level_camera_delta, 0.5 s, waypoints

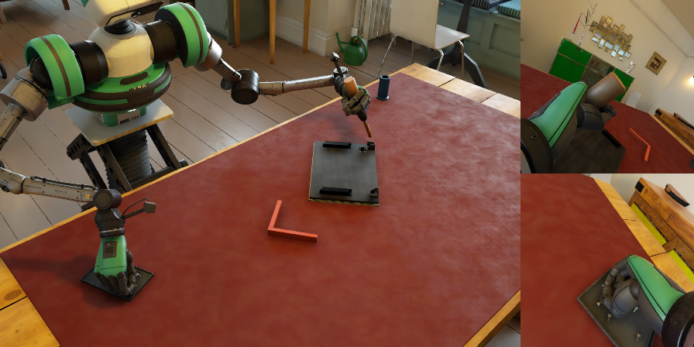R -307 962 885, 22 98 0, -6 1 -100, 0, tips 17 38 106, 19 52 108, 6 43 71, -10 41 63, -21 40 57. L 259 768 1415, -45 23 -86, -79 34 51, 0, tips 14 -47 121, 23 -43 123, 5 -46 123, -9 -34 66, -21 -36 66. Base. Camera 1720, 0 58 82, 100 0 0

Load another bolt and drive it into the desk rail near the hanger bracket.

R499483500500500500500t500501500i500499499m500500500r500500500l500500500 L500499500501500499500t499483492i495512493m500511493r499497495l500496493 B500500500
